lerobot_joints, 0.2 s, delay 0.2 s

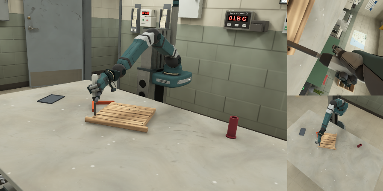R joints 87 54 71 -22 -72, 73 -828 151, -54 -76 -36, 79 -61 11, 0, tips 65 96 79, 21 32 68, 4 34 61. Torso joints 508. Base. Camera 977 -1580 501, -57 77 -29, 79 60 6
{"j1.pos": 87.3, "j2.pos": 53.8, "j3.pos": 71.3, "j4.pos": -22.3, "j5.pos": -71.8, "grip.pos": 0, "thumb_x.pos": 64.5, "thumb_y.pos": 95.9, "thumb_z.pos": 78.6, "index_x.pos": 21.3, "index_y.pos": 31.8, "index_z.pos": 68.1, "middle_x.pos": 4.3, "middle_y.pos": 33.8, "middle_z.pos": 61.2, "t1.pos": 507.7, "forward.pos": 0.0, "left.pos": 0.0, "turn_left.pos": 0.0}

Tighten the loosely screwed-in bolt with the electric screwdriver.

{"j1.pos": 87.3, "j2.pos": 54.3, "j3.pos": 71.4, "j4.pos": -22.9, "j5.pos": -71.9, "grip.pos": 0, "thumb_x.pos": 64.2, "thumb_y.pos": 95.4, "thumb_z.pos": 79.5, "index_x.pos": 22.1, "index_y.pos": 34.0, "index_z.pos": 63.0, "middle_x.pos": 4.9, "middle_y.pos": 38.4, "middle_z.pos": 54.3, "t1.pos": 507.4, "forward.pos": 0.0, "left.pos": 0.0, "turn_left.pos": 0.0}
